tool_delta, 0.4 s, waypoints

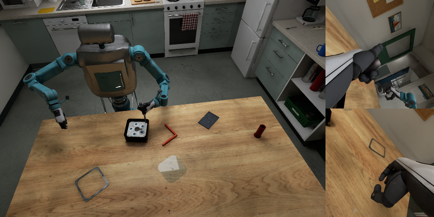R -672 1001 753, 0 100 0, 38 0 -93, 6, tips 18 32 106, 18 62 108, 6 44 74. L -207 890 835, -95 -32 3, 6 -8 99, 0, tips 66 -95 79, 21 -31 69, 5 -32 60. Base. Camera 1902, -2 75 67, 100 3 0

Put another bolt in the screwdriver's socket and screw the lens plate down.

R500500500t500500500i500499500m500500500 L503500502500500500500t499500501i500499496m501498498 B500500500
